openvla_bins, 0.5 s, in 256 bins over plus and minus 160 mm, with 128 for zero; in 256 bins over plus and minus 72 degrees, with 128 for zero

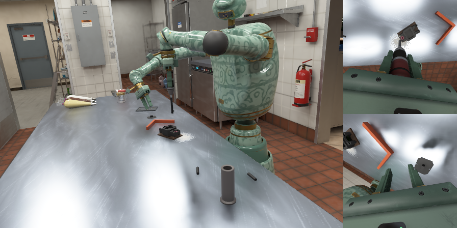R -143 -50 1582, 41 91 -10, -52 33 79, 40. L -7 -144 1189, 7 96 28, 0 -28 96, 34. Base. Camera 480, -8 -96 -28

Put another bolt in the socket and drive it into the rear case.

98 106 211 165 184 142 44 128 128 128 128 128 128 55 128 128 128
